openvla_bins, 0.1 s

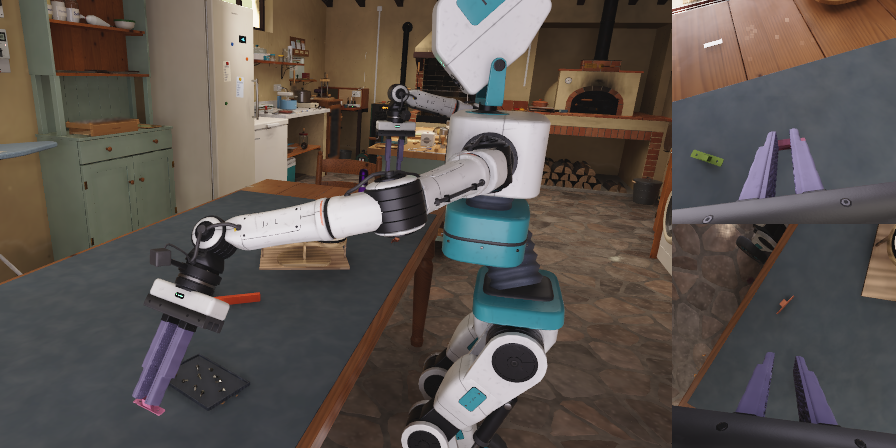R 199 -190 1712, -3 96 29, -99 0 -11, 27. L -285 258 744, -33 91 -25, -87 -19 46, 17. Base. Camera 1311, 4 -96 -29

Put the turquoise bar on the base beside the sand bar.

128 128 128 128 128 128 53 132 114 140 134 112 120 0 128 128 128
